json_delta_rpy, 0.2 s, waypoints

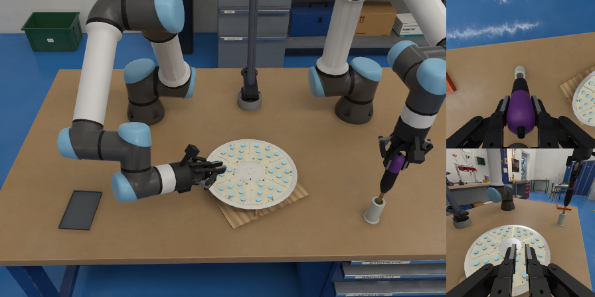R 536 -139 194, -48 84 -27, 87 50 1, 14. L 580 345 260, 1 -1 -100, -11 -99 1, 35. Camera 1305 -138 1034, -71 2 -70, 2 100 0

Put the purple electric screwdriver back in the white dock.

{"right": {"position": {"x": 0.0, "y": -0.1, "z": 0.0}, "rotation": {"roll": 0.1, "pitch": 0.1, "yaw": 0.0}}, "left": {"position": {"x": -0.1, "y": 0.0, "z": -15.0}, "rotation": {"roll": 0.0, "pitch": -0.6, "yaw": 0.0}, "grip": 0.29}}
